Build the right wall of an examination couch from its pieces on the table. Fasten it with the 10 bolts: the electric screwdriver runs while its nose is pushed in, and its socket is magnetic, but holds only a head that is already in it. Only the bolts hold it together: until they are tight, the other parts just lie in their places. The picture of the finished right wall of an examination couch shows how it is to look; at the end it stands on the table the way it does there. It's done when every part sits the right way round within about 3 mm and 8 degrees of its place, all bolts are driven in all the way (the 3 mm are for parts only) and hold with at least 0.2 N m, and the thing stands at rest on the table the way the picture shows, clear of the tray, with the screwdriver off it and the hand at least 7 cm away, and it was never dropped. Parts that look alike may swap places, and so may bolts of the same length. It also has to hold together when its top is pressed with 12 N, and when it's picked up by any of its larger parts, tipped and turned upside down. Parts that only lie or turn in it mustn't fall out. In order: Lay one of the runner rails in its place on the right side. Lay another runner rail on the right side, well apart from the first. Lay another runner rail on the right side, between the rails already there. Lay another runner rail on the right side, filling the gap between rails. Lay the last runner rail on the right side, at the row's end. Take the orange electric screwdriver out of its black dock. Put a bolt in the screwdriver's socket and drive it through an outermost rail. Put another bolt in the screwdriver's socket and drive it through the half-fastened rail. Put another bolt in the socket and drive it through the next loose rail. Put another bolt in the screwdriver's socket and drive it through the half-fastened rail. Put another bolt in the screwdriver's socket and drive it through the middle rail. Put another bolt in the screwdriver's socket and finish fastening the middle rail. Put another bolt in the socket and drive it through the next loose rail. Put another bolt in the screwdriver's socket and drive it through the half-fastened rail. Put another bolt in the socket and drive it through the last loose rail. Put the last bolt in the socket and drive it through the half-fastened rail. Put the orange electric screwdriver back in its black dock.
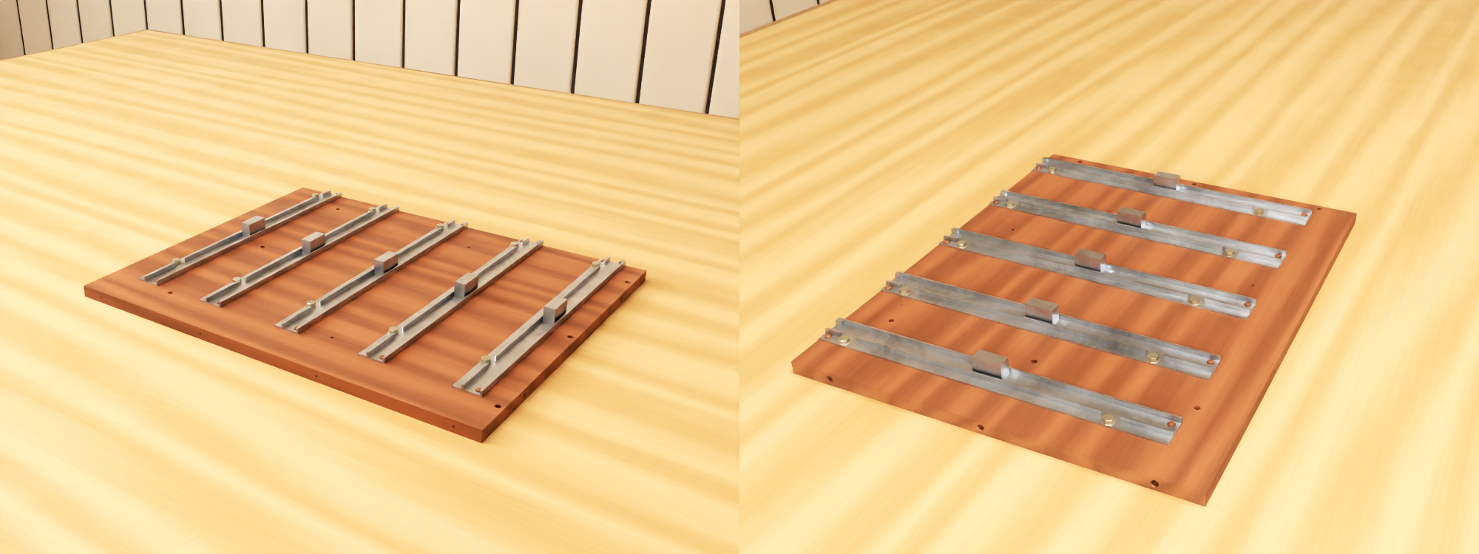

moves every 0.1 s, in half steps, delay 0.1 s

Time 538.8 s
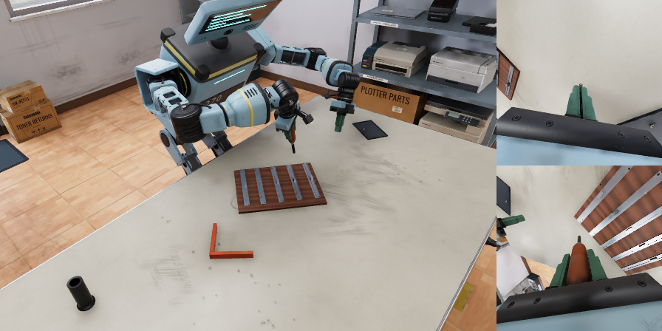C536 R529668531514590540456542421031e448628485 L580704584477588458561547564002e570656680

R534482528500498503500e541484523 L456494471505436539500
R534484528 L456496471505438542500e497506500
R534488525503498503500 L457496473505440542500
R534484522 L457492473507440544500
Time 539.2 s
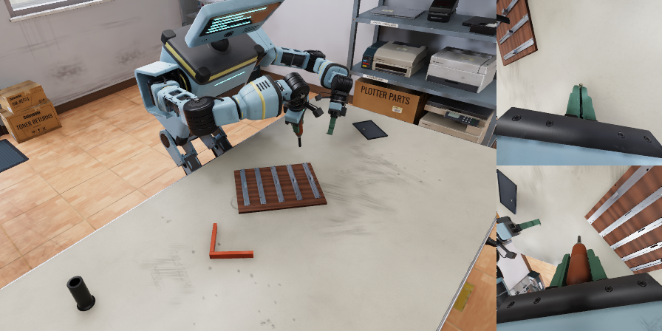C536 R536664537512590541457542420031e456623491 L570702578473582449509555583002e569658680

R533496527502500504500 L453500474508440548500
R537486528500498503500 L457494473508442548500
R537490528502498504500 L459494474510444549500
R531494525 L459494474510444549500
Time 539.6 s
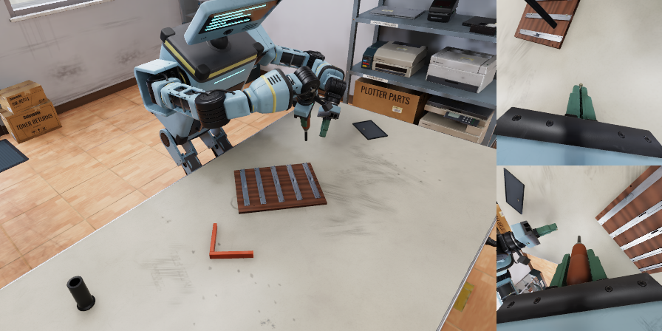C536 R543663542509590542456542420031e465623498 L562702573469576443460544580002e568661680

R527498524501498501500 L460494475511446550500
R524504521501498501500 L465496479511452550500
R521510516503500503500 L472496483510458546500e500506500
R510512509 L479498487508466536500
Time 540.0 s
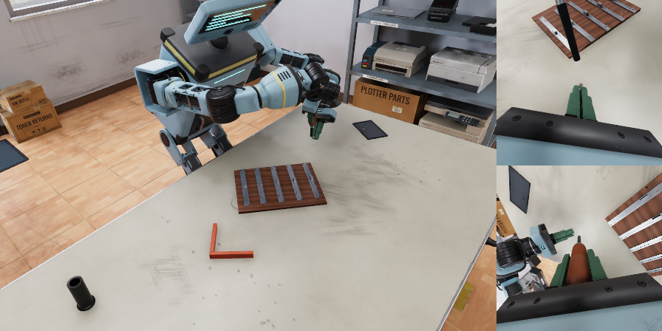C536 R549663547507590543456542420031e471624504 L554701567465568436421515559002e568664679

R502508504 L487498491506476527500
R501502501500498500500
L499500499500498503500
R501500501
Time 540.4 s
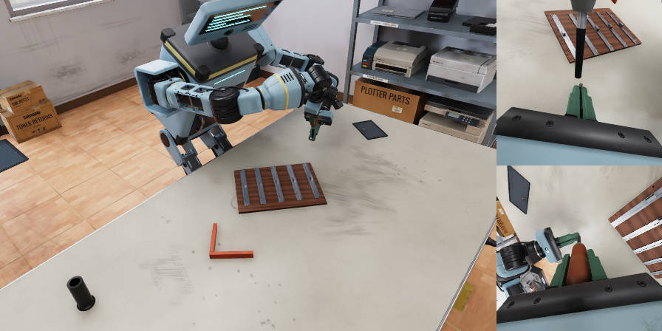C536 R550665548506590544457542420031e472625505 L551701566464565433412500547002e567664679

hold
hold
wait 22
R499500501
R495508506
